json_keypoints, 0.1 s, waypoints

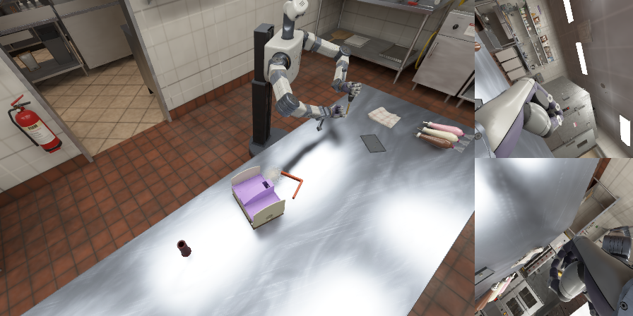R 536 -138 102, 94 32 -10, -33 85 -41, 0, tips 17 39 107, 19 52 108, 7 44 70, -10 41 63, -21 40 56. L 520 -127 298, -2 -91 42, -99 -4 -12, 0, tips 17 -32 122, 21 -40 122, 5 -34 118, -10 -39 75, -22 -37 73. Base. Camera 531 -1477 1075, -36 56 -75, 88 47 -7
{"right": {"points": [422.8, -176.7, 113.8, 539.2, -146.7, 106.2, 532.5, -129.7, 98.0], "thumb": [17.0, 38.5, 106.6], "index": [19.1, 51.5, 108.0], "middle": [6.5, 43.6, 70.5], "ring": [-9.7, 40.6, 62.6], "little": [-21.3, 39.6, 56.4]}, "left": {"points": [522.1, -18.2, 247.2, 510.2, -127.4, 296.6, 530.1, -126.6, 298.9], "thumb": [17.1, -31.7, 122.3], "index": [21.2, -40.0, 121.6], "middle": [4.6, -33.9, 117.9], "ring": [-9.9, -38.7, 74.7], "little": [-21.7, -37.0, 73.0]}, "base": [0.0, 0.0, 0.000]}

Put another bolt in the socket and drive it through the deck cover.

{"right": {"points": [422.4, -176.7, 112.8, 538.8, -146.6, 105.4, 532.1, -129.5, 97.4], "thumb": [17.7, 40.3, 105.7], "index": [19.1, 49.6, 106.9], "middle": [6.4, 43.6, 71.7], "ring": [-9.8, 40.7, 62.6], "little": [-20.6, 39.9, 57.1]}, "left": {"points": [522.5, -15.4, 252.5, 510.7, -125.2, 300.5, 530.5, -124.5, 302.9], "thumb": [22.2, -50.7, 115.4], "index": [15.4, -25.2, 111.7], "middle": [4.4, -33.2, 116.5], "ring": [-10.0, -39.8, 66.2], "little": [-21.5, -39.5, 59.7]}, "base": [0.1, -0.2, 0.001]}
